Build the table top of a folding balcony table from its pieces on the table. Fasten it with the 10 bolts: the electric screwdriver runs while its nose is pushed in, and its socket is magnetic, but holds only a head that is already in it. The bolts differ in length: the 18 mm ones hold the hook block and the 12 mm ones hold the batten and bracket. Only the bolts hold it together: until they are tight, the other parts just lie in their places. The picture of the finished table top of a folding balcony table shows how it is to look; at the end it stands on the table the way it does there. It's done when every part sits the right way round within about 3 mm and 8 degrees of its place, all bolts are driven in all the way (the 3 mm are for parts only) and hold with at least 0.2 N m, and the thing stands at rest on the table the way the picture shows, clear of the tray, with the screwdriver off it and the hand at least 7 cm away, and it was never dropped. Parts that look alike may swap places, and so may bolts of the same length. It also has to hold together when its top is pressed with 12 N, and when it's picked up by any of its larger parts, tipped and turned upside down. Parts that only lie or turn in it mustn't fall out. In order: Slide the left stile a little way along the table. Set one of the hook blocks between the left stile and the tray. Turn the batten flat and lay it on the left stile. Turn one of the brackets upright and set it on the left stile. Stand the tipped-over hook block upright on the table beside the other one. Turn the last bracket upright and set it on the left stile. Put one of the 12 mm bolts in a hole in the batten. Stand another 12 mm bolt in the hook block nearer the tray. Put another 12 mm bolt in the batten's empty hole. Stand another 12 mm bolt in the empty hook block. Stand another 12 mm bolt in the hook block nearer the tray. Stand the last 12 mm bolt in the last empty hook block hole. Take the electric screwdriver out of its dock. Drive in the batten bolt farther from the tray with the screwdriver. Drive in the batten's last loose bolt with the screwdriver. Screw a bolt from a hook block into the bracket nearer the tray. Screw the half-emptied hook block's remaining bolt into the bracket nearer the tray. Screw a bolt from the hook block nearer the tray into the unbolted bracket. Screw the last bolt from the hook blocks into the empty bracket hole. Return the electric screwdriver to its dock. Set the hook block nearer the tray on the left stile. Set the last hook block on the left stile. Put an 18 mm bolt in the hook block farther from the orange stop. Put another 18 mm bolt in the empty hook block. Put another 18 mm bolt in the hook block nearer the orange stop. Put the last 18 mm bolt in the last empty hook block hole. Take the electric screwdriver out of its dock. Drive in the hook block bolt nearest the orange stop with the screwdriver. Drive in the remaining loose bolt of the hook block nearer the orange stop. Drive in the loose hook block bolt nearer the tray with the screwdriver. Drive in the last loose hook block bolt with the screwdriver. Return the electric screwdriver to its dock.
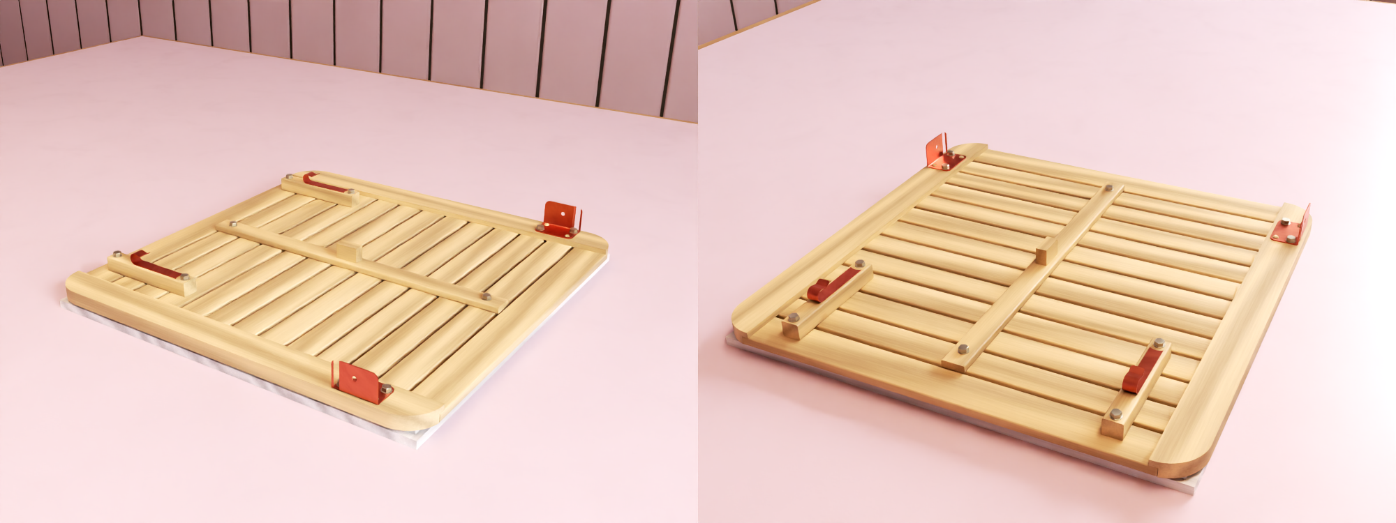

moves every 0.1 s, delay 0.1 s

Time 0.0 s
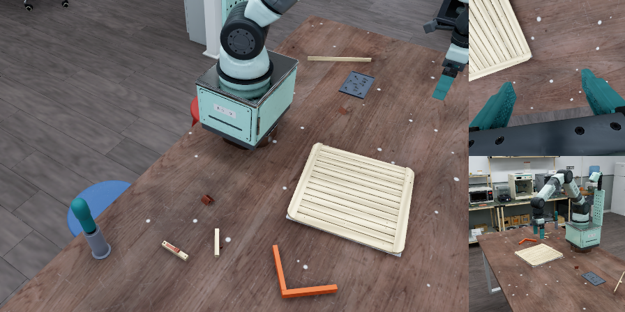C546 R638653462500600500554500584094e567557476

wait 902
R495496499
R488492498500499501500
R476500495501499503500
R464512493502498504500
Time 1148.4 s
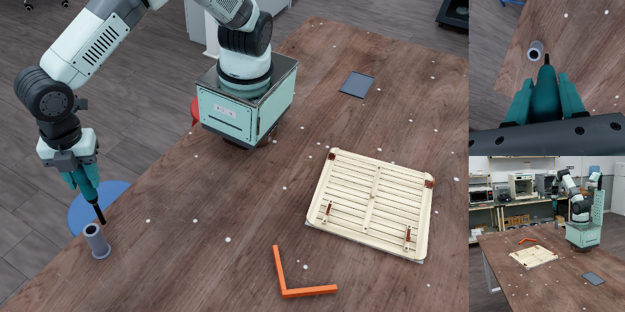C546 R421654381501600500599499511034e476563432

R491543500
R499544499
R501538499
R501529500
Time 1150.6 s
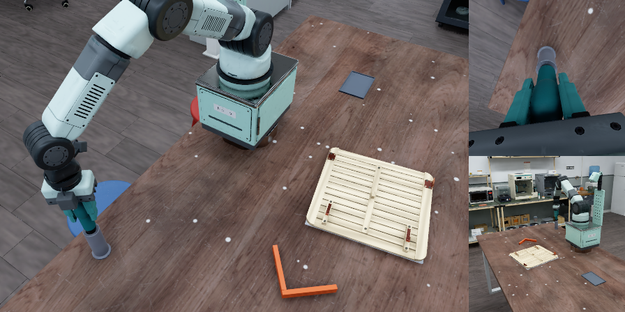C546 R415683381500600500599500511034e466578424

hold
R500500500500500500522
hold
hold
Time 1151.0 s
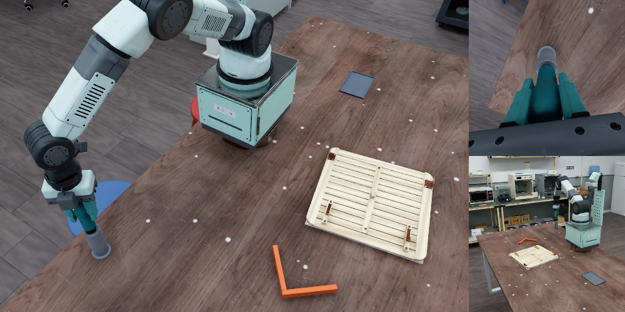C546 R415683381500600499599500511034e466578424

hold
hold
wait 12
R500498500
R500489500
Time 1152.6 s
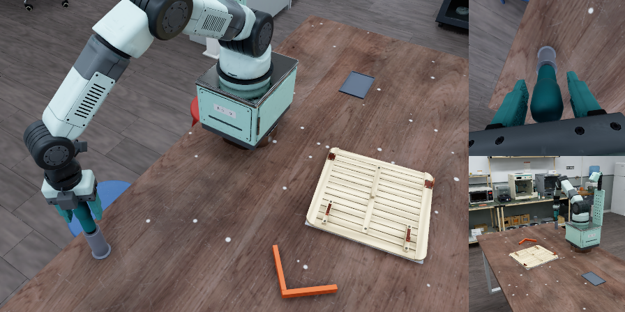C546 R415683381500600500599500511056e466578424

R500479500
R500469500
R500463500
R499464500
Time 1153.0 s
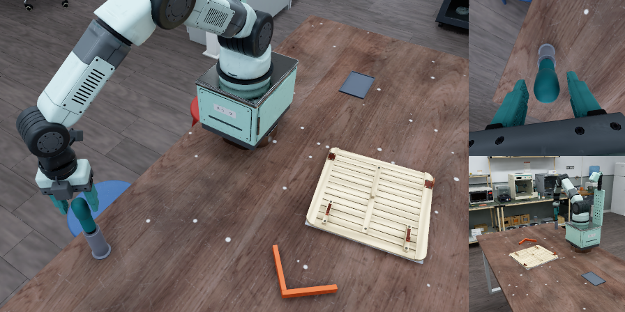C546 R415672381500600499599500511056e468573426

R499471500
R500483500
hold
hold
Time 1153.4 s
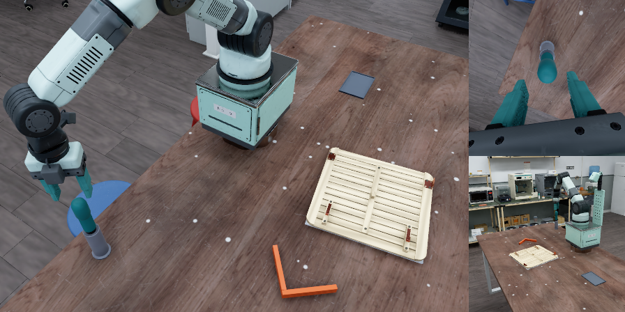C546 R414662381500600500599500511056e470568430

hold
hold
hold
hold
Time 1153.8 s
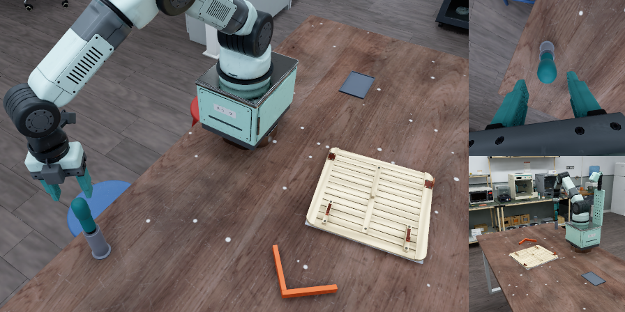C546 R414662381500600500599500511056e470568430

hold
hold
hold
hold
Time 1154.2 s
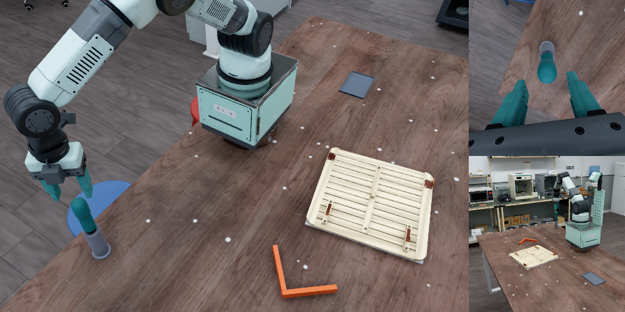C546 R414662381500600500599500511056e470568430

done
